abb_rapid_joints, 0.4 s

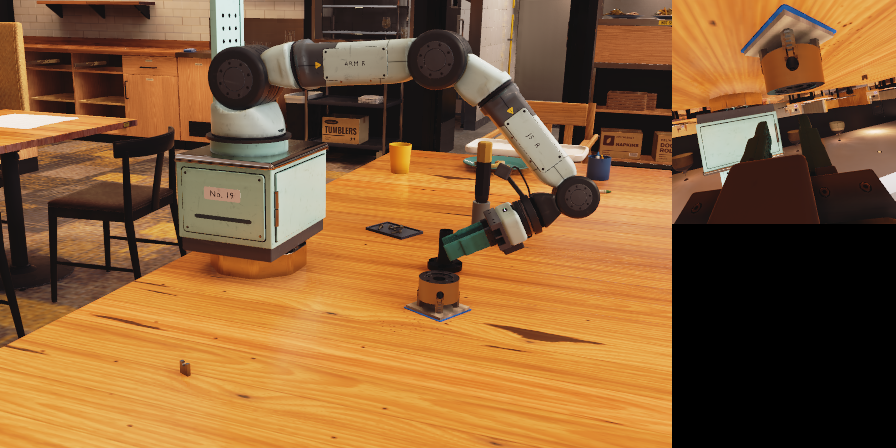R joints -4 78 -3 61 -13 104 -12, 415 -67 108, -86 -29 -43, 32 -95 0, 34. Camera 705 -1314 498, -36 89 -27, 93 38 1
MoveAbsJ [-3.9,77.6,-2.6,61.2,-13.1,104.3,-12.4], vmax, fine, tool0;
g_MoveTo 34.5;

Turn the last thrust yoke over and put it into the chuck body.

MoveAbsJ [-3.9,77.6,-2.7,60.1,-13.3,105.4,-12.8], vmax, fine, tool0;
